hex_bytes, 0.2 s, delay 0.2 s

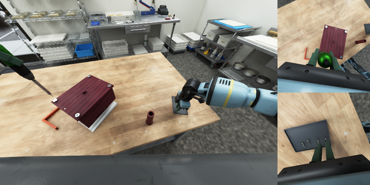R 267 549 326, 0 100 2, -13 2 -99, 13. L -418 166 282, 21 90 39, 87 1 -49, 32. Base. Camera 1348, 0 76 64, 100 0 0

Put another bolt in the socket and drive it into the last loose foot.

800800800800800800E1D800800800800800800FFF800800800
